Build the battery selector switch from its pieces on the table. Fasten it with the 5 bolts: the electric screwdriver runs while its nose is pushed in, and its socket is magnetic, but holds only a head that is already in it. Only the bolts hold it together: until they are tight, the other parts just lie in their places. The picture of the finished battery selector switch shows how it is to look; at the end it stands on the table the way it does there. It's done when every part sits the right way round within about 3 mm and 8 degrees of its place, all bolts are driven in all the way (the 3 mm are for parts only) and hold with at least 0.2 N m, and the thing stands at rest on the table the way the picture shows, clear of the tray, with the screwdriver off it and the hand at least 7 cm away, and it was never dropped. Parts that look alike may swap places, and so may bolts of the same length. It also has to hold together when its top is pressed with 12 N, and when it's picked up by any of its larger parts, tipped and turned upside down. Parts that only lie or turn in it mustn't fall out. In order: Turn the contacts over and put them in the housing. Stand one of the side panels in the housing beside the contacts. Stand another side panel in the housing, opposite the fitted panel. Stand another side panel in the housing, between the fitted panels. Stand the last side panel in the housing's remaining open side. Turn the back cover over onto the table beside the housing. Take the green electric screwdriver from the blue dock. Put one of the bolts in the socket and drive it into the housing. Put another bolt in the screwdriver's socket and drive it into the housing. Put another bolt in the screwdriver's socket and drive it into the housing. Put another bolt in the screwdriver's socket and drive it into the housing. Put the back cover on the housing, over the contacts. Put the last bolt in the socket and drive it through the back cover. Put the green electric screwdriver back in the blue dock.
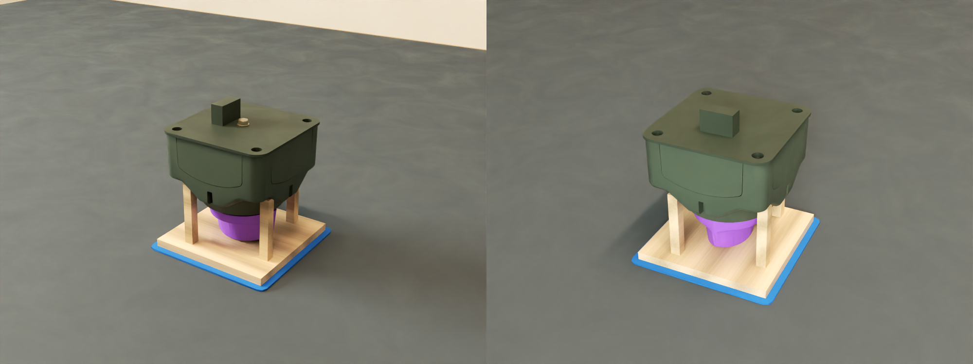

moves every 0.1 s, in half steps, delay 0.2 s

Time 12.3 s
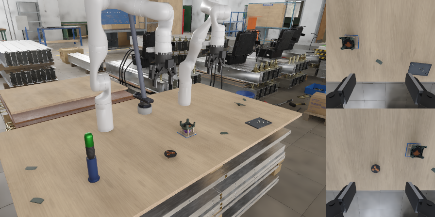C522 R497572512500600500577500564085e424481536 L571571572500600500577500564086e571483651

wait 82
R500500500500500500490
R501510496500502500500
R503524491500506500500
R507548481500512500500
R513570473500518500500
R515590466500522500500
R516598466500524500500
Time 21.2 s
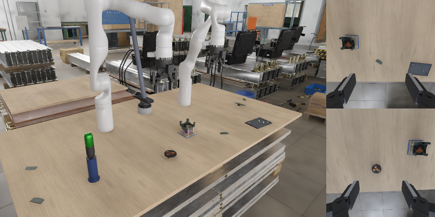C522 R499580509500600500581500559075e425481533 L571571572500600500577500564086e571483651

R516602464499524498500
R515602462499524498500
R515602462499524498500
R515602462497526499500
R515602462497526499500
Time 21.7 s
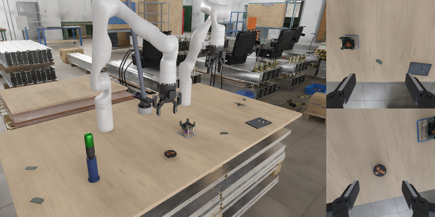C522 R503603500500600501591500542075e436488520 L571571572500600500577500564086e571483651

R516602464499524498500
R515600466499522498500
R512592471497520499500
R506572479497514499500
R503548489
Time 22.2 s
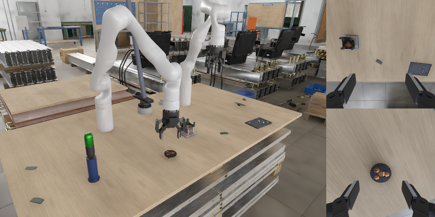C522 R507633490500600501598500519075e450499506 L571571572500600500577500564086e571483651

R501522496
hold
hold
hold
hold
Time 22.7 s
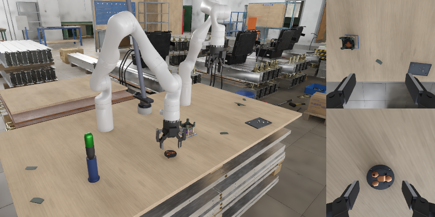C522 R507642488500600500599500515075e455505502 L571571572500600500577500564086e571483651

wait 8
R499508498
R501516497
R499526498
R499530498
R496530499
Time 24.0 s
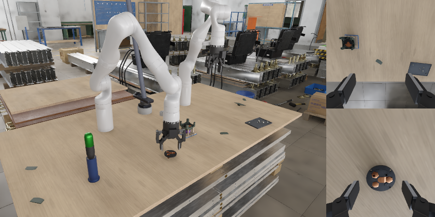C522 R507644487500600500599500515075e456505502 L571571572500600500577500564086e571483651

R498526501
R502514499
hold
hold
R501500502500500500460
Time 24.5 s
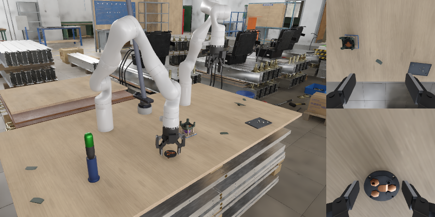C522 R507650487500600500599500515075e459509499 L571571572500600500577500564086e571483651

R500500500500500500460
R500500500500500500460
hold
R500500500500500500490
R500500500500500500490
R500500500500500500490
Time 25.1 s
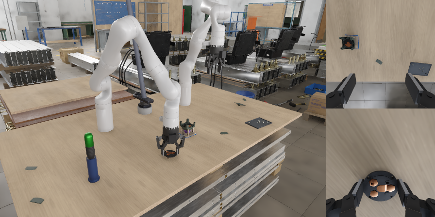C522 R507650487500600500599500515059e459509499 L571571572500600500577500564086e571483651

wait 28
R500498500
R500488500
R500474500
R506456505503508497500
R510444512508520491500
R518452517515532487500
R520470523520538483500
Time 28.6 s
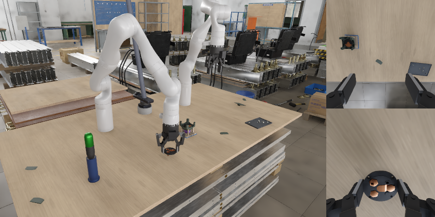C522 R507645488501600501599499513059e456506501 L571571572500600500577500564086e571483651

R523482526522542483500e466496485
R522482524524544482500
R522486524527542485500
R520488525527542487500 L500500500500500500467
R521486527529542487500 L499504496497494505500
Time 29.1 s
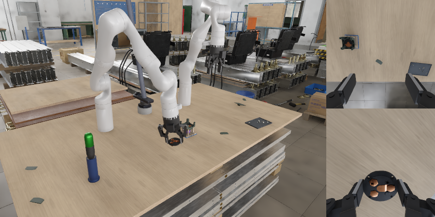C522 R513636494517598514596486477059e446502499 L571571572500600500577500564086e571483651

R521482527530542489500 L496512493493488511500
R520484525532540490500 L494520487488480516500
R521486527533538492500 L492526481484472524500
R520486525535538491500 L491530478484468530500
R523484526536536493500 L491532478484466534500
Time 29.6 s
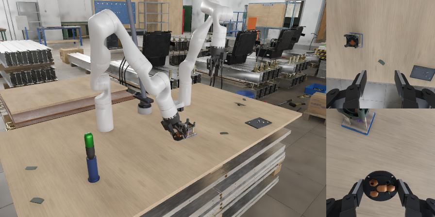C522 R518632501534589529579489439059e438505492 L570574571493600495571509570053e572483653

R520484525538536494500 L488532476484466536500
R521484527540534494500 L488532476486466536500
R520486525541532496500e474534462 L488534476489466537500
R520486525541530498500 L488532476489468539500
R520484525542530500500 L489532478492470540500
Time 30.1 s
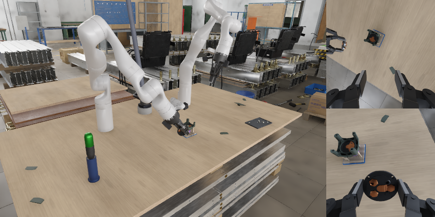C522 R523628507549577540556508418059e429511483 L567582565472593478544533583053e579485658

R520482523544528499500 L487532479492470542500
R520482525544526501500 L489532478495472544500
R520484525544524501500 L491530478495474544500
R522484529546522500500 L493530477497476545500
R521484527547522502500 L491532478498476547500
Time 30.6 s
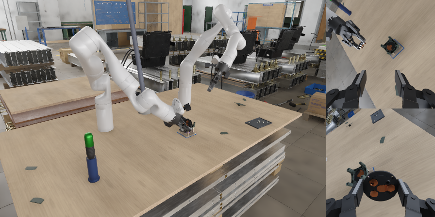C522 R530624515563557552530544416059e424521474 L564591559448574458500549587053e598495661

R521484527547520504500 L492532480500478546500
R522486524547518504500 L489530478500480546500
R520486525549514504500 L489530478502484547500
R520482523549514504500 L492532480503486549500
R520482523550512505500 L492532480503486549500
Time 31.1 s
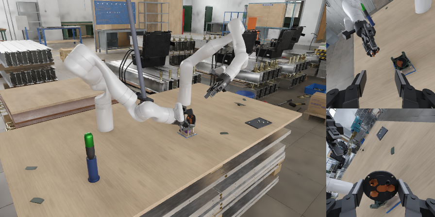C522 R535619522572536560513577438059e421537464 L562600553432549445463542583053e623518662

R520484525550508505500 L489532478503488549500
R522484523548506506500 L491532478505492549500
R519486519545506505500 L490532476505494549500e536636480
R514488519539504505500 L477526472504496541500
R509492516530502503500 L460520464503498530500
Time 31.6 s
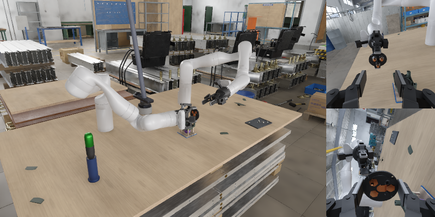C522 R541615528576512564503597478059e423555457 L559608547423517438440517579053e642555661

R507494508515500502500 L461510470501500516500
L474504477
L488498489500498500500
R498500501500500500500
L502500499
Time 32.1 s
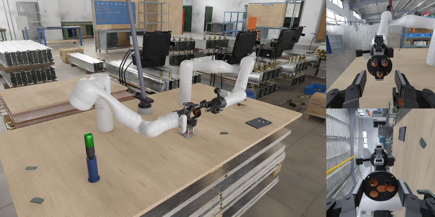C522 R543613531577500564500600500059e425565455 L552612540422500437437501578053e645577652

R500500500
hold
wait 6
L497500499
L489500493502500499500
L481500487
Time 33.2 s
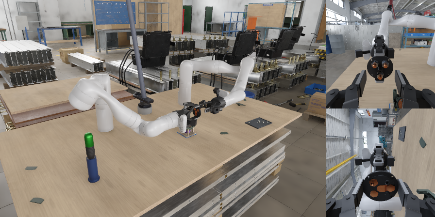C522 R543613531577500564500600500059e425565455 L551612539423500437437501577053e645578652

L478500484
L480500483
L483500484
L488500489
L492500494
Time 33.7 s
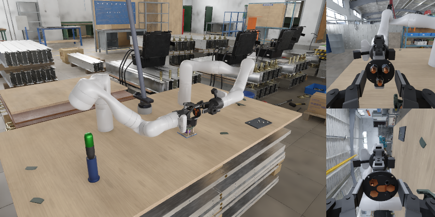C522 R543613531577500564500600500059e425565455 L547612535422501437437500578053e644579648

hold
hold
R500500500 L500500500500500500460
L500500500500500500460
L500500500500500500460
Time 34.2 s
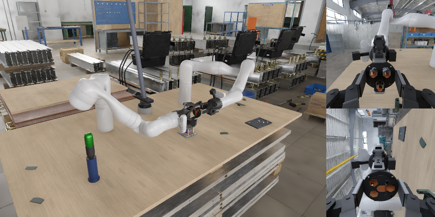C522 R543613531577500564500600500059e424565455 L545612534422501437437500578053e644580646

L501500497500500500460
L498500501500500500490
L498500501500500500490
L498500501500500500490
hold
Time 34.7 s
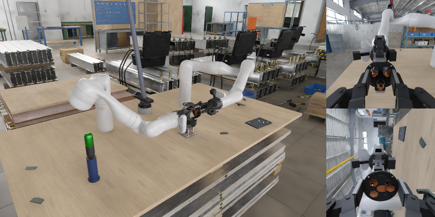C522 R543613531577500564500600500059e424565455 L545612534423501437437500577037e644580646

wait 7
L497500499
hold
R503500501500500500526
hold
hold
hold
hold
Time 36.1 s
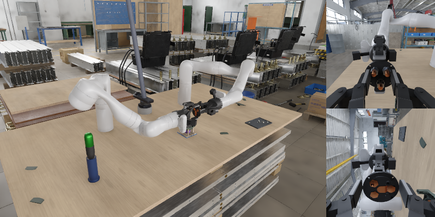C522 R543613531577500564500600500077e425565455 L545613534423501437437500577037e644581646

hold
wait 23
R492500494 L506500505
R481500487500500500472 L514500512
R463500474499500503500 L526502523506500494500
R446498469 L531506532512500484500
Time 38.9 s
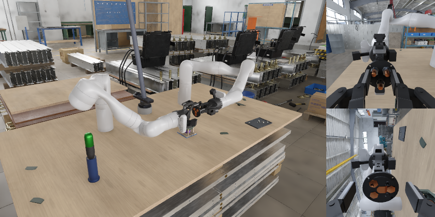C522 R543613531577500564500600500085e424565455 L545612534423501437437500577037e644580647

R425496469494500508500 L519508528517500474500
R408498474490500516500 L497512518525500467500
R397492480489500518500 L480514508529502464500
R392492481488500521500 L476514505530502461500
R391492479486498521500 L477514507530502461500
